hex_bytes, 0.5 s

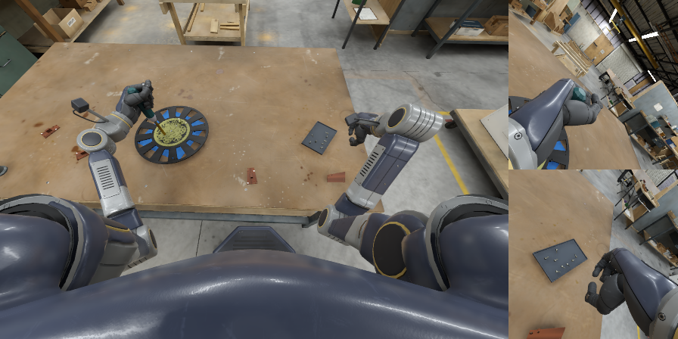R 334 480 356, 0 100 0, 18 0 98, 4, tips 17 33 106, 18 61 108, 7 44 74, -9 40 66, -21 39 60. L -309 376 471, 87 3 49, 49 5 -87, 0, tips 34 -66 102, 20 -41 66, 5 -39 66, -9 -34 62, -22 -32 59. Base. Head 0 64. Camera 1352, 0 90 44, 100 0 0

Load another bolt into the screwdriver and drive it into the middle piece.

800800800800800800F5B8008008008008008008008008008008008008008008007AD8007FD800800800FFF80080080080080080080580C800800800800800800800800800800800800
